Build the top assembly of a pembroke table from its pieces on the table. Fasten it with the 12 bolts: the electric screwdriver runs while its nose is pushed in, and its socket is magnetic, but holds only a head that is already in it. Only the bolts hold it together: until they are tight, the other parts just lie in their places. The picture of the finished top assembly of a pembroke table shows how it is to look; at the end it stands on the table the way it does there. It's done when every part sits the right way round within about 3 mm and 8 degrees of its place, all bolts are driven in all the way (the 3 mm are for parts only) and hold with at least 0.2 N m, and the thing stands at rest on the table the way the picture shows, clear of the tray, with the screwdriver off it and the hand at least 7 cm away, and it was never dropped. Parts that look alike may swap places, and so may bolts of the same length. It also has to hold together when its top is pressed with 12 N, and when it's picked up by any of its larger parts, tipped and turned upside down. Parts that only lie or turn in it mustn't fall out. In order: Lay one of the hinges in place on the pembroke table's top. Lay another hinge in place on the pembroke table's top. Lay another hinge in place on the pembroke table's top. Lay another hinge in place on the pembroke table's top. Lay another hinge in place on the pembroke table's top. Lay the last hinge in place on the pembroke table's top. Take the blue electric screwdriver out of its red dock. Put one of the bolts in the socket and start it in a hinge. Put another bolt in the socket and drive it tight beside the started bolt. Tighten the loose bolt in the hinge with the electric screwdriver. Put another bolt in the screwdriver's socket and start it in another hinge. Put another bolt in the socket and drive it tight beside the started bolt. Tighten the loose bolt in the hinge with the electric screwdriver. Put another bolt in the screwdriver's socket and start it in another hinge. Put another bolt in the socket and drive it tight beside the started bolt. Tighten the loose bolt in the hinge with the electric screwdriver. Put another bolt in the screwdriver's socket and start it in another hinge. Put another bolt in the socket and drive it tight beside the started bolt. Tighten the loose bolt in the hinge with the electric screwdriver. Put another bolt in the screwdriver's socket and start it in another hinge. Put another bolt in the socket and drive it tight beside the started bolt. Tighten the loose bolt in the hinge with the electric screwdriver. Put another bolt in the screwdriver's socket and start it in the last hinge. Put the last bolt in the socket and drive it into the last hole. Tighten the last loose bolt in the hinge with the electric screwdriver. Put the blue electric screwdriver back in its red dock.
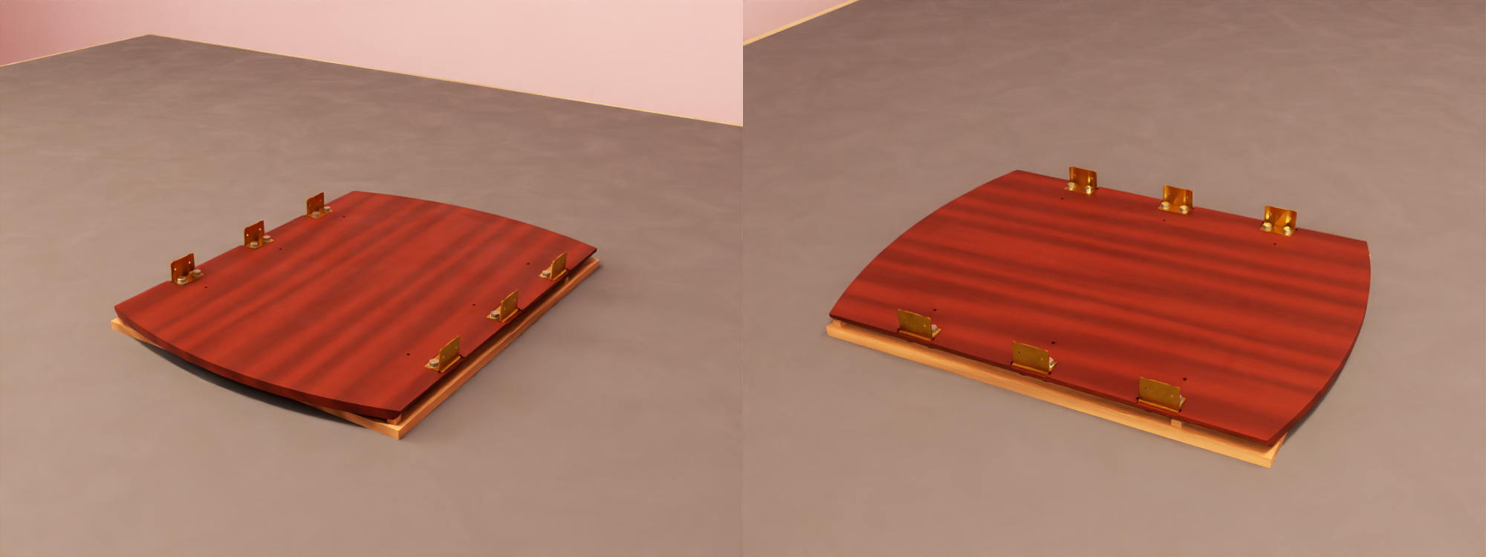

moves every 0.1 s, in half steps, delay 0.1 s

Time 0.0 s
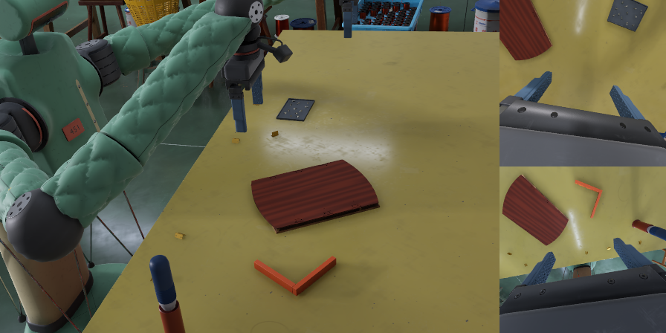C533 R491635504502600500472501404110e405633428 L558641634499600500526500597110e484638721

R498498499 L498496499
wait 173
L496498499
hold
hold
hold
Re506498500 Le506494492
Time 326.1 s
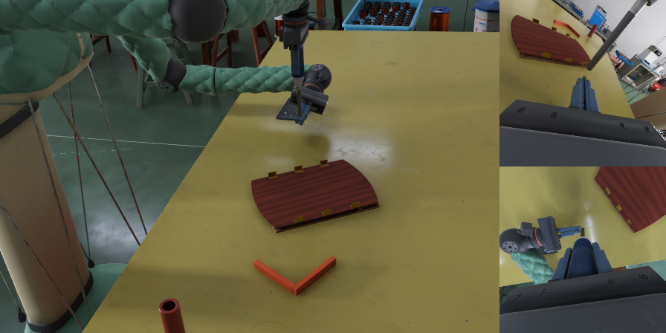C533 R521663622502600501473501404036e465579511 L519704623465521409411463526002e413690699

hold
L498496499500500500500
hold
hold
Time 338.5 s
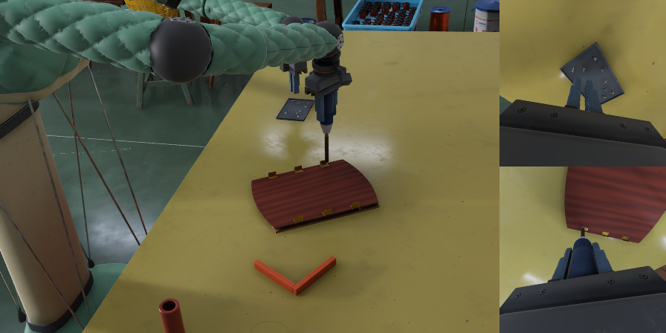C533 R537683587501600502425502434036e458591492 L521714694500600500540500408009e416637763

hold
R498498499
R498498499
hold
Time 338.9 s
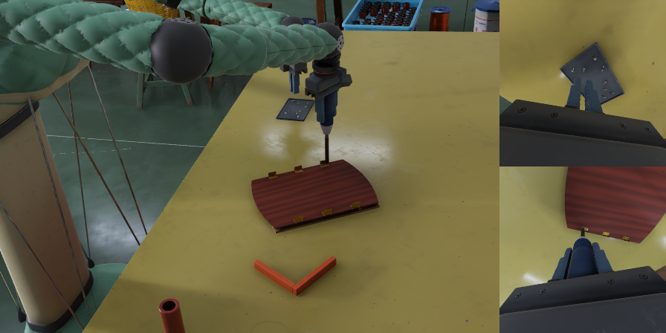C533 R537684587501600502425502434036e458591493 L521714694500600500540500408009e416637763

R496498499
R498498499
R498500499
hold
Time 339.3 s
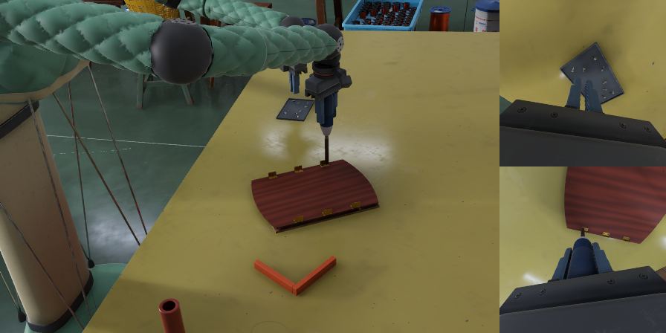C533 R537685587501600502425502434036e458592493 L521714694500600500540500408009e416637763

R496498499
R498494499 L498496499
hold
hold
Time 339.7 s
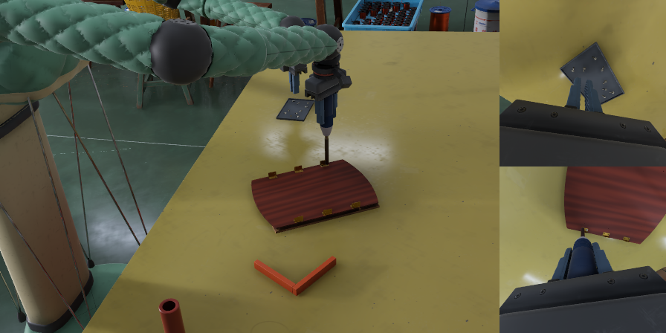C533 R537685587502600502425502434036e458592493 L521714694500600500540500408009e416637763

hold
hold
hold
hold
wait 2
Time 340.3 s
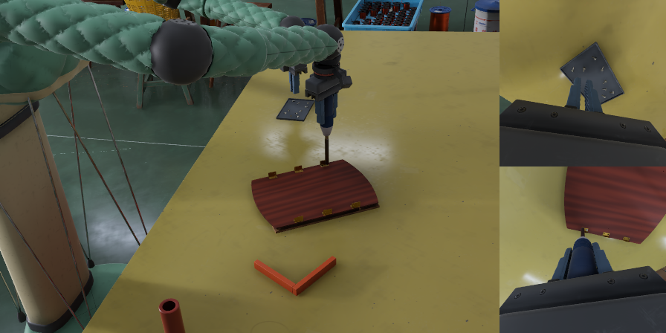C533 R537685587501600502425502434036e458592493 L521714694500600500540500408009e416637763

hold
hold
hold
hold
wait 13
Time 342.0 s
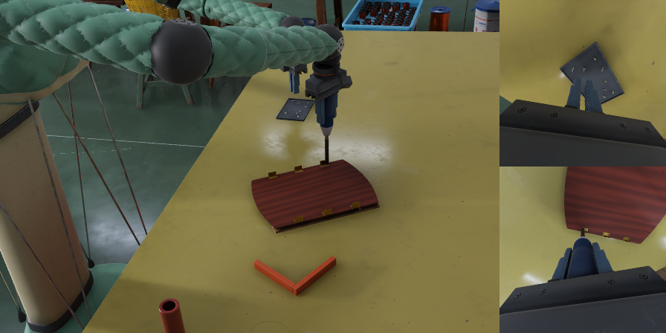C533 R537685587501600502425502434036e458592493 L521714694500600500540500408009e416637763

hold
hold
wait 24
R496498499
R496500499
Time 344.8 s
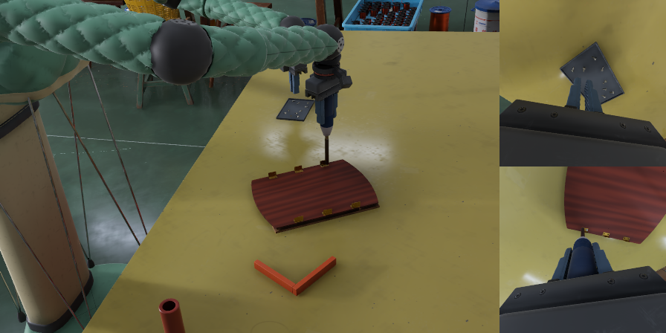C533 R537685587501600502425502434036e458592493 L521714694500600500540500408009e416637763

R498502499502500499500
R498506499
R498506499
R498506501
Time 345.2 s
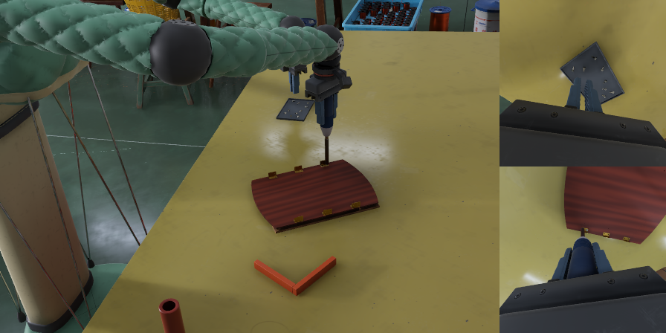C533 R537686587501600502425502434036e458592493 L521714694500600500540500408009e416637763

R498506501
R496508501
hold
R496506499
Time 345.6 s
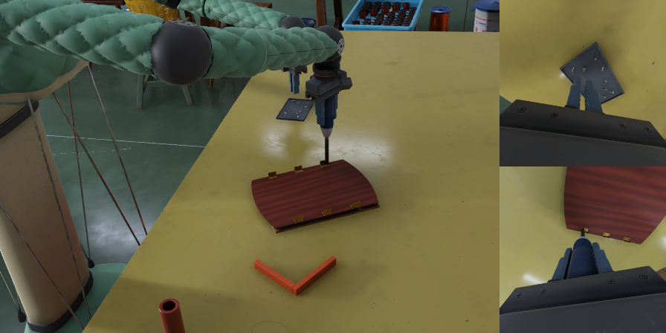C533 R537686587501600502425502434036e458593494 L521714694500600500540500408009e416637763

R498508499
hold
hold
R496508499
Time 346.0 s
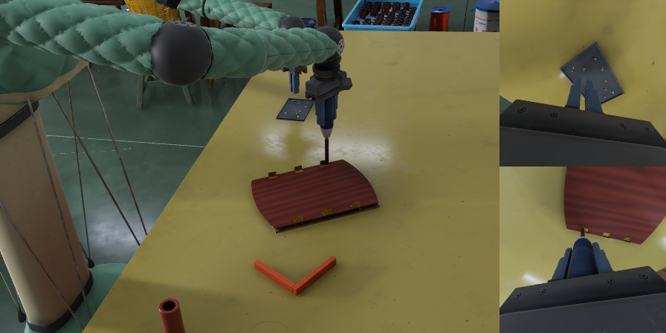C533 R537686587501600502425502434036e458593494 L521714694500600500540500408009e416637763

hold
hold
hold
hold
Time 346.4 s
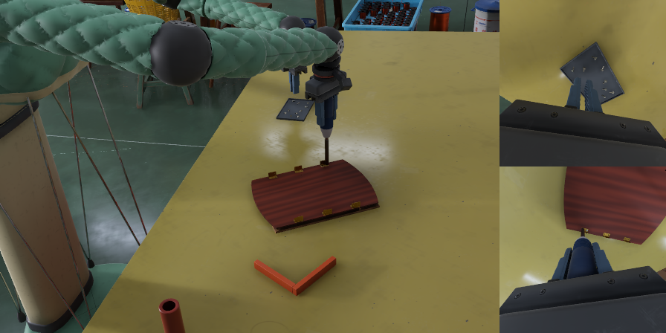C533 R537687587501600502425502434036e458593494 L521714694500600500540500408009e416637763

hold
hold
hold
hold
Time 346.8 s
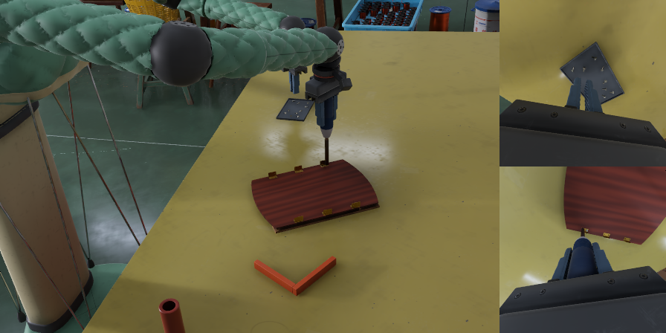C533 R537687587501600502425502434036e458593494 L521714694500600500540500408009e416637763

hold
hold
hold
hold
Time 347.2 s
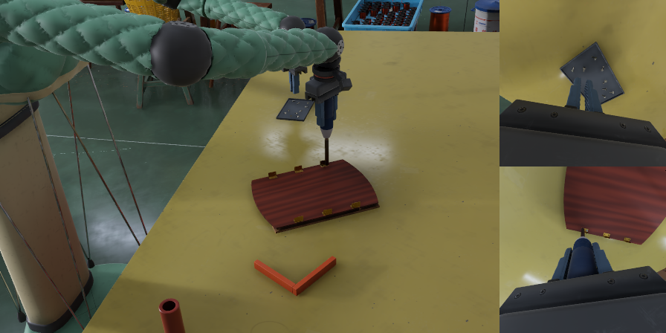C533 R537687587501600502425502434036e458593494 L521714694500600500540500408009e416637763

hold
hold
hold
hold
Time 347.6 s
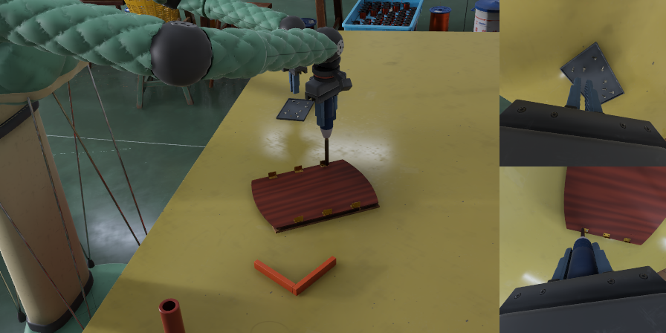C533 R537687587501600502425502433036e458593494 L521714694500600500540500408009e416637763

hold
hold
hold
hold
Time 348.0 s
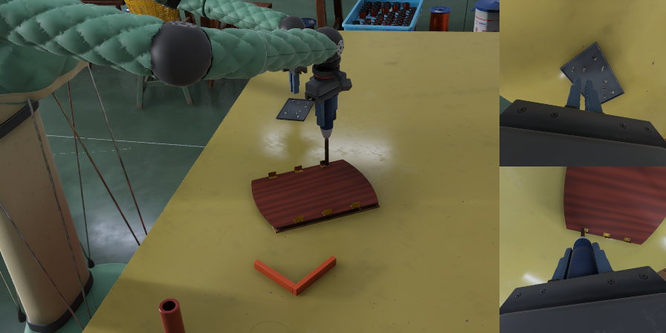C533 R537687587501600502425502434036e458593494 L521714694500600500540500408009e416637763

hold
hold
hold
hold
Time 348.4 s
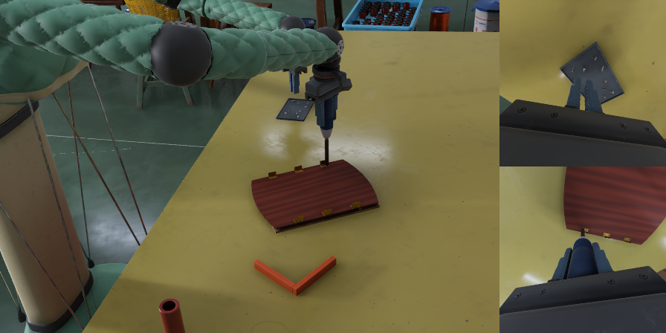C533 R537687587501600502425502434036e458593494 L521714694500600500540500408009e416637763

hold
hold
hold
hold
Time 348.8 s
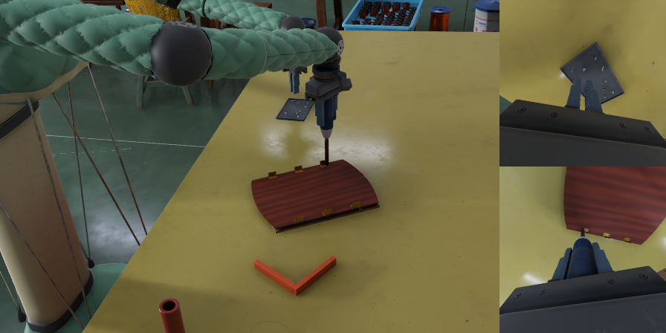C533 R537687587501600502425502434036e458593494 L521714694500600500540500408009e416637763

hold
hold
hold
hold
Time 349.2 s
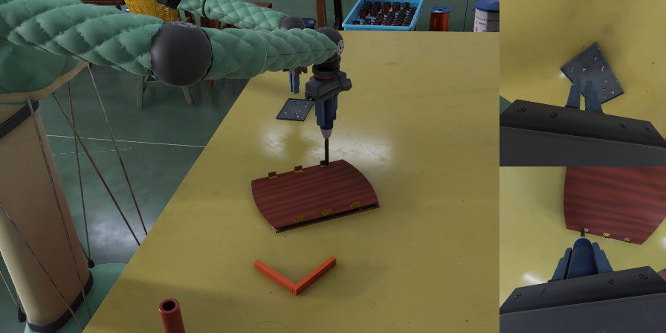C533 R537687587501600502425502434036e458593494 L521714694500600500540500408009e416637763

hold
hold
hold
hold
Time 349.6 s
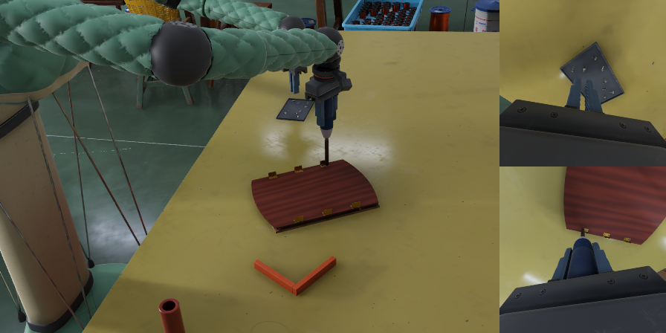C533 R537687587501600502425502434036e458593494 L521714694500600500540500408009e416637763

hold
hold
hold
hold
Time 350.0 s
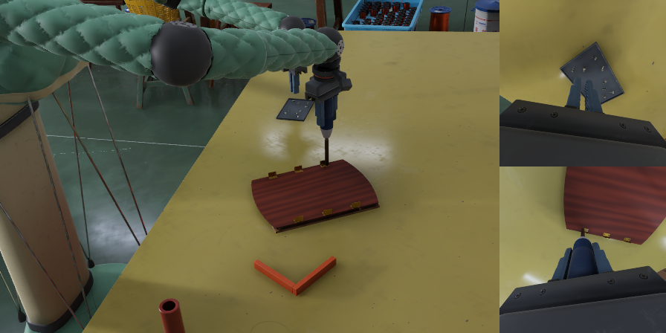C533 R537687587501600502425502434036e458593494 L521714694500600500540500408009e416637763

hold
hold
hold
hold
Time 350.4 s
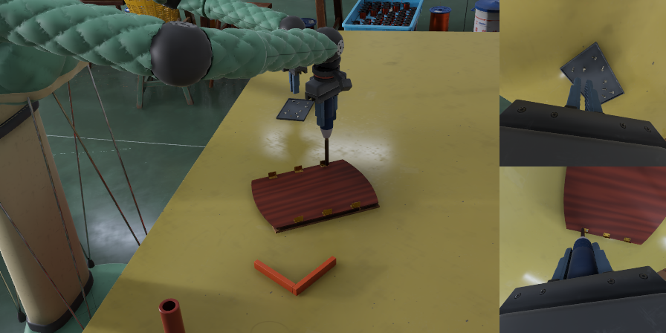C533 R537687587501600502425502434036e458593494 L521714694500600500540500408009e416637763

hold
hold
hold
hold
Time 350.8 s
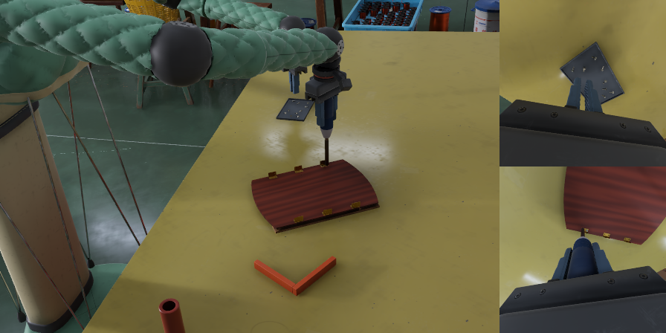C533 R537687587501600502425502434036e458593494 L521714694500600500540500408009e416637763

hold
hold
hold
hold
